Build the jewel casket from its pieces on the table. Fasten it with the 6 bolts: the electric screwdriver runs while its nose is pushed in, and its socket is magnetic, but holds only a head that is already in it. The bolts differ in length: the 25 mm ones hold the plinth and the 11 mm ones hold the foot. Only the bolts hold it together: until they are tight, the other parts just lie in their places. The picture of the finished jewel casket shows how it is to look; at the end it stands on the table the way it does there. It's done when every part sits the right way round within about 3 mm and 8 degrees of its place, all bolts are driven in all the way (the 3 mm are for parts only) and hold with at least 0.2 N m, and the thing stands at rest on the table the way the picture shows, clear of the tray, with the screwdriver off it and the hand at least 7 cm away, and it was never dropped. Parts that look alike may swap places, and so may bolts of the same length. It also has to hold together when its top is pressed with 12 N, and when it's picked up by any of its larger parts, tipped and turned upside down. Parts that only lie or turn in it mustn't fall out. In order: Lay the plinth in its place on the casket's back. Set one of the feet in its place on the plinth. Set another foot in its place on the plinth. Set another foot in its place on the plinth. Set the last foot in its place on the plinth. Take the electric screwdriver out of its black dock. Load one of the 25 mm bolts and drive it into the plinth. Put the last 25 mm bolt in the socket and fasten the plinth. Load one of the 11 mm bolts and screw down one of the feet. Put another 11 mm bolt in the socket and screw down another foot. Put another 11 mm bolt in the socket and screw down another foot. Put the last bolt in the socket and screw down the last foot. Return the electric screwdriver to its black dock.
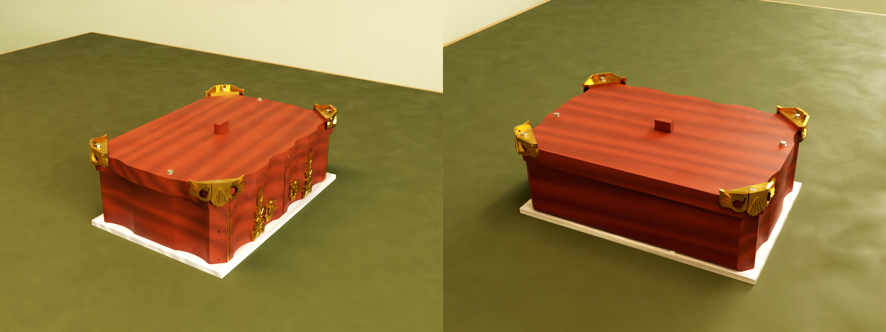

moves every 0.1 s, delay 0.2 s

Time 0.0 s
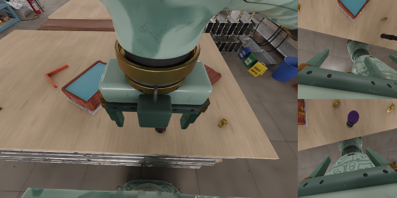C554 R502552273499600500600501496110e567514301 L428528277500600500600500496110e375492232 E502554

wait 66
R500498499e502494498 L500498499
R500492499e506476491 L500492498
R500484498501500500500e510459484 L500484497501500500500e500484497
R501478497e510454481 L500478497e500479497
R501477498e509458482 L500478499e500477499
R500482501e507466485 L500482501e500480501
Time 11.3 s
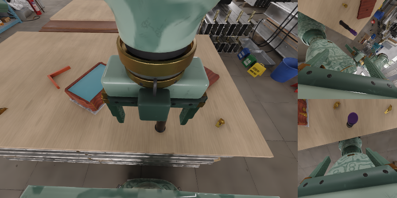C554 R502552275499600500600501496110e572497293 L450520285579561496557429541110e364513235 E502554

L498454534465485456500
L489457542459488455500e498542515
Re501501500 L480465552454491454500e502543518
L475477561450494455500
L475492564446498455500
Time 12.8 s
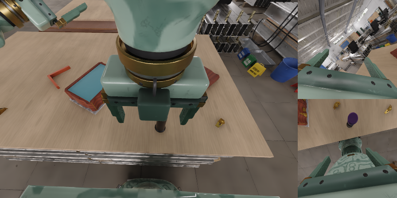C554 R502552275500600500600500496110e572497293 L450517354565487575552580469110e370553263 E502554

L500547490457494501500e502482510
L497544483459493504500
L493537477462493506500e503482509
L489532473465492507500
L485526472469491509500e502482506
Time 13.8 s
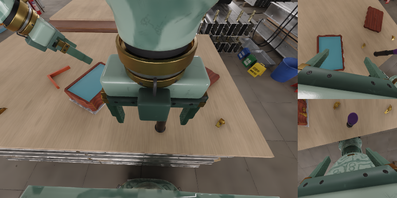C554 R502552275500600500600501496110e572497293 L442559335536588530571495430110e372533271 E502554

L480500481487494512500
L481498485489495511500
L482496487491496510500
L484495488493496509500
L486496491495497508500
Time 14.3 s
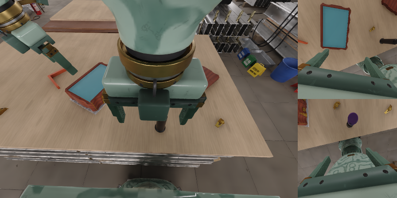C554 R502553276499600500600501496110e572497293 L430560324514599509581494441110e373527272 E502554

L489496494496498506500
L492496495497498505500
L494497496498499504500
L496498498
L499499499499500501500
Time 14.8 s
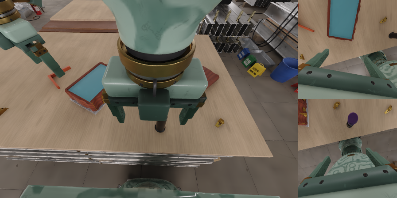C554 R502553276499600500600501496110e572497294 L424558320501600501584500446110e374523271 E502554

hold
hold
hold
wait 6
R499500499500500501500
R497500498499501502500
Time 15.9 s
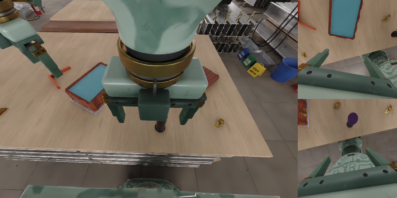C554 R502553276499600500600501496110e572497294 L423558320500600500584500446110e374523271 E502554

R495500497498501503500
R492500497497501505500e503501500
R489499496496502507500
R487498495495504508500e504503500
R484498494494504510500e505502500
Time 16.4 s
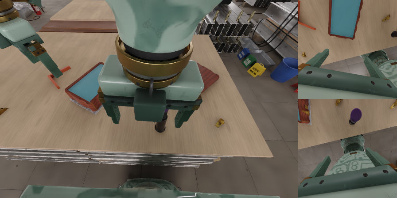C554 R498553274492600496599508493110e573499294 L423557320500600500584500446110e374523271 E502554

R481496493493505512500e505503501
R479494491492506513500e505504502
R477492490490507514500e506507502
R475489491488508516500e507507502
R473485492486510518500e508508502
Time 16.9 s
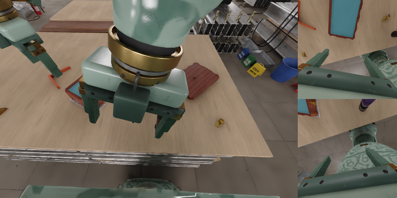C554 R488551271472595486595526482110e574500295 L423557320500600500584500446110e374523272 E502554

R471479491484511519500e508507502
R472476491481513519500e508510503
R474471492474517518500e510510502
R479468491463521514500e512513502 Le500503501
R484465494454524510500e514514501
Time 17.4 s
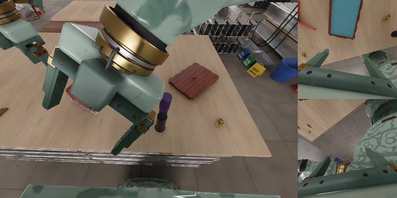C554 R473542267438572469575544451110e578505296 L423559321500600500584500446110e374524272 E502554

R487463503448526507500e515515501 Le499502500
R489462512445528505500
R491465526442528504500e515517501
R494469539440528504500
R498478551438530503500
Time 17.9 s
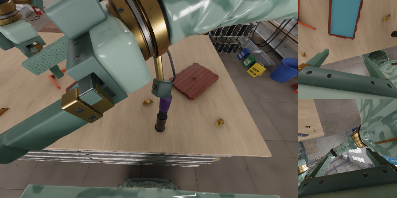C554 R465521269411526462534481408110e585510296 L423558320500600500584500446110e374524272 E502554

R504488560436530503500
R511502566436531504500
R518517571437532504500
R526532570437533503500
R534547564438535503500
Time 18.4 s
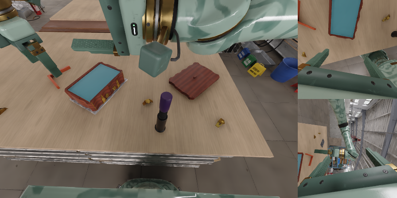C554 R469516304401498515501400492110e595519294 L423557320500600500584500446110e374523271 E502554

R542558554441536503500
R550563545446537501500
R560557541455539498500e516506491
R571542539466538495500e518502488
R578529533473535492500e520496485 Le499498498
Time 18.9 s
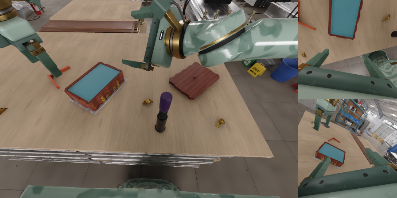C554 R494546333430537561533442574110e604525290 L423557320500600500584500446110e374523271 E502554

R580522523476533491500e519493484
R577518510477530491500e517493483
R573516499476526491500e516494483
R567512489477523492500e515494484
R560510483478520493500e514497485
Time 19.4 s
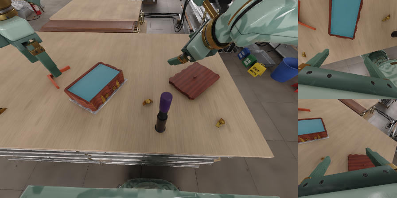C554 R536558343476574562569468565110e615524281 L423558320500600500584500446110e374522271 E502554

R554505480479517494500
R547501475480514495500e512496485
R541499473481511497500
R536498475483508498500e510500486
R531496475485506498500
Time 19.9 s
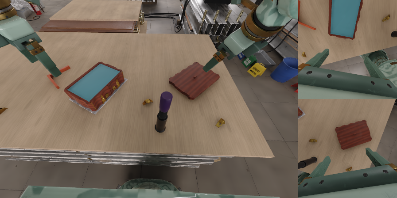C554 R562560332497593536583482552110e621521273 L423556319500600500584500446110e374522271 E502554

R527495476486505498500e507500489
R522494478488504499500
R519495481490503500500e506500491
R516495484491502500500
R513495487492501501500
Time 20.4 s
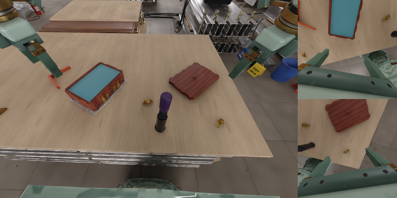C554 R577559320501599512588493547110e626522266 L423557320500600500584500446110e374522271 E502554

R510494489494500501500e503501494
R508496490496500500500
R505498494497500500500
R502498497
R501499498
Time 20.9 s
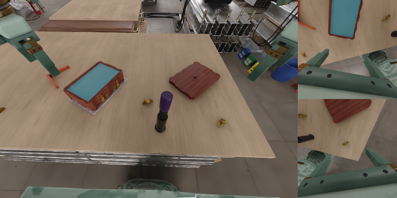C554 R583555313500600501589500546110e629521261 L423556319500600500584500446110e374521271 E502554

hold
hold
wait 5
R500499499 L499499499
R500493499e500491497 L499493498e500491496
R500485498e499481495 L500485498501500500500e501480494
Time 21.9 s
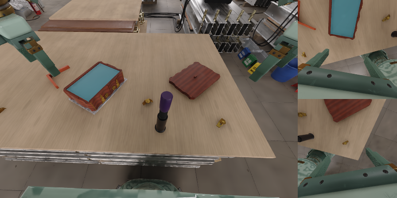C554 R583554313500600500589500546110e629521260 L423556319500600500584500446110e374521271 E502554

R500481498e498476494 L501481498e502474494
R500485499e498479496 L500485499e502478495
R500492501 L500491502
R500498502 L500498502499500500500
R500500501
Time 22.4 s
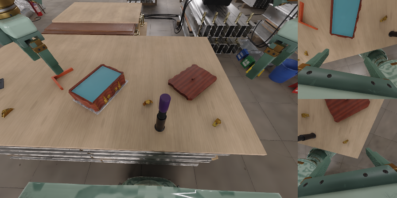C554 R584556316500600500589500546110e628520263 L423557323500600501584501446110e374520272 E502554

hold
hold
hold
hold
hold
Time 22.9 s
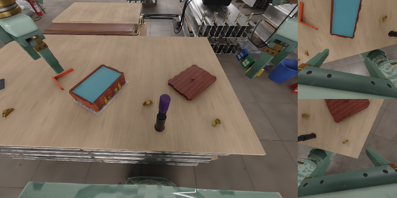C554 R583555317500600500589500546110e628519263 L423557323500600500584500446110e375519273 E502554

hold
hold
hold
E496503
E492506
E491507
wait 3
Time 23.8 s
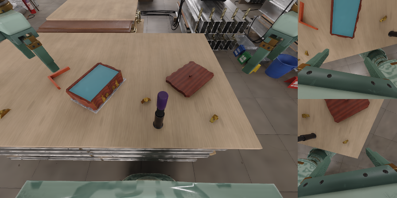C555 R581555320500600500587500549110e627519267 L420556321500600500586500449110e373519269 E500556

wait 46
B500498507
B499493522
B499487538
B499483551
B498481558
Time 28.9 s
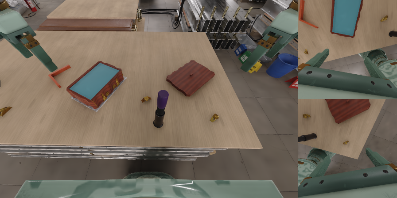C556 R580555320500600500587500549110e627519270 L420556321500600500586500449110e373519266 E500556

B498482557
B499484550
B499488538
B499494519
hold
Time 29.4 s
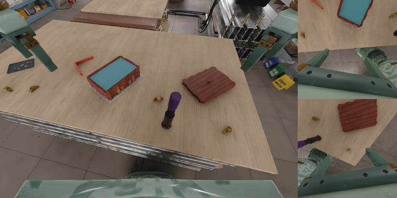C556 R580555320500600500587500549110e627519268 L420556321500600500586500449110e373519269 E500556

hold
hold
hold
hold
hold
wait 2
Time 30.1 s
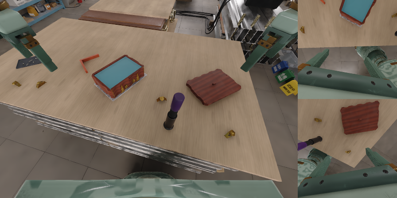C556 R580555320500600500587500549110e627519268 L420556321500600500586500449110e373519269 E500556

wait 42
R501502501500502500485
R503510508500509500500
R505519515500518500477
R505527521500525500500
R506533525501529500476
R507535526501531500500
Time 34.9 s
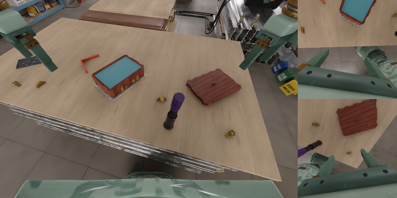C556 R582560324500600500593500536071e626520269 L420556321500600500586500449110e373519269 E500556

R508536526501532500485
R508537528501533500500
R508538530501533500500
R508537529501533500500
R508535528501533500500
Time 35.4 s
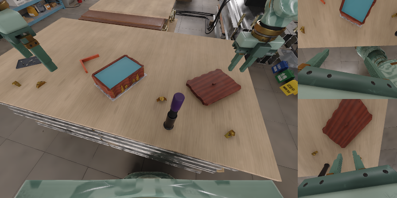C556 R586581340500600499596500472032e621528279 L420556321500600500586500449110e373519269 E500556

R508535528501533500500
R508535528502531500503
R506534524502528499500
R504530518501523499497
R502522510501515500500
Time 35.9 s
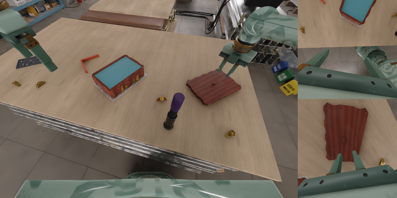C556 R590600354500600500566500425033e613534287 L420556321500600500586500449110e373519269 E500556

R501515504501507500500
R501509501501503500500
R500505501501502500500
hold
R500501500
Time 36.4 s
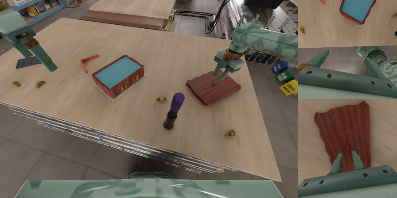C556 R591611359500600500546500411030e608540291 L420556321500600500586500449110e373519269 E500556

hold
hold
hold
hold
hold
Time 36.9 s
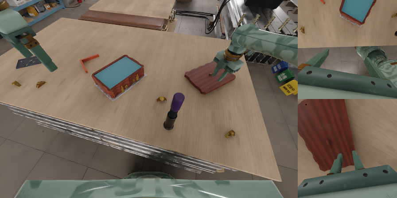C556 R591612360500600500545500411030e608541292 L420556321500600500586500449110e373519269 E500556

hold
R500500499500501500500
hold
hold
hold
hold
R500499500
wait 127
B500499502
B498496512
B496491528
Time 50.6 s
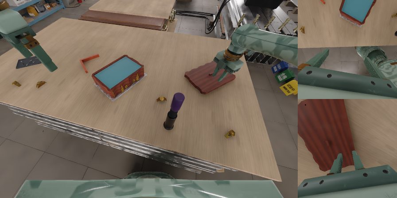C556 R591612360500600500544500410030e608541292 L420556321500600500586500449110e373519268 E500556

B495487544
B494483554
B493482558
B494483554
B495486543
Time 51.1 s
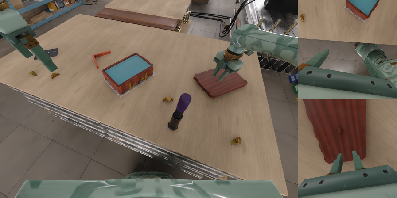C556 R591612360500600500544500410030e607541293 L420556321500600500586500449110e373519265 E500556

R501500500 B496492527
hold
hold
hold
hold
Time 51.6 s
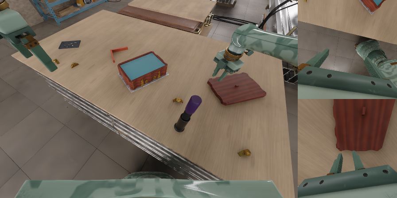C556 R591612360501600500544500410030e608541292 L420556321500600500586500449110e373519269 E500556

hold
hold
hold
hold
hold
hold
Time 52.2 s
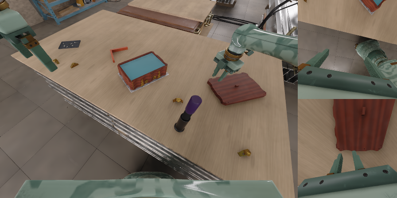C556 R591612360500600500544500410030e608541292 L420556321500600500586500449110e373519269 E500556

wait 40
R508499499500502500500
R520499497500504500500
R532500496500506500500
R541502496500508500500
R544501496500509500500
R541499495500509500500
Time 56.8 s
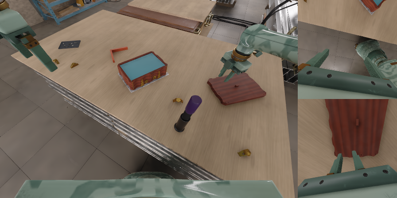C556 R601612359500600500537500407030e610541290 L420556321500600500586500449110e373519269 E500556

R533499495500507500500
R522499497501504500500
R513499498501502499500
R507500499500502499500
R504500500
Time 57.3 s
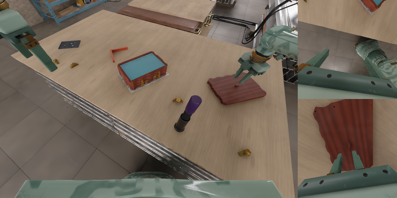C556 R619612357500600500526501403030e614542286 L420556321500600500586500449110e373519269 E500556

R502500500
R501500500
hold
hold
hold
hold
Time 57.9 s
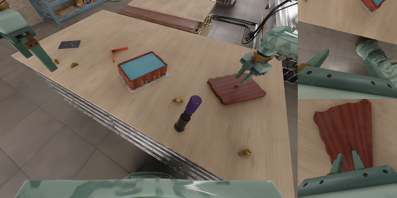C556 R621613357500600500524500403030e613543287 L420556321500600500586500449110e373519269 E500556

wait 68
R502503499500501500496
R505513497
R506521495500502500500
R505520496
R503514498
R501508500
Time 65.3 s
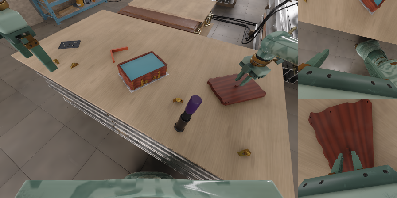C556 R623618356500600500522500403026e613546286 L420556321500600500586500449110e373519269 E500556

R500505500500500500503
R499503500
R499501499501500500495
R500500499
hold
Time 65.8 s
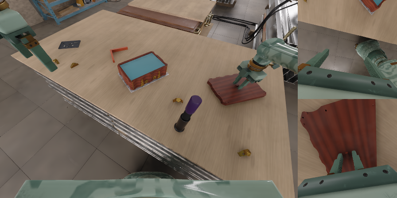C556 R623623355500600500522500402029e611548287 L420556321500600500586500449110e373519269 E500556

hold
R499499500500500500476
hold
R500499499
hold
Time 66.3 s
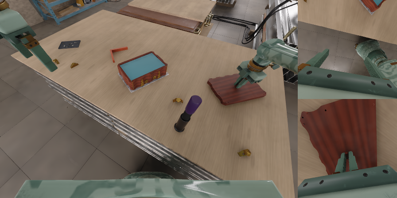C556 R623623355500600501522501402007e612548287 L420556321500600500586500449110e373519269 E500556

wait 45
R500496499
R500485500
R500470501
R499457501e507477497
R499453500
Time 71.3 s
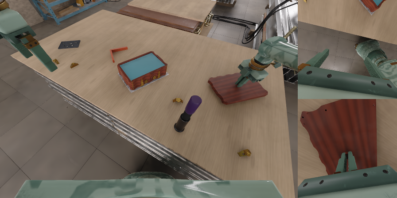C556 R623620355500600500522500402007e613547286 L420556321500600500586500449110e373519268 E500556

R499454499
R501458499
R501465500
R501474500
R500485500
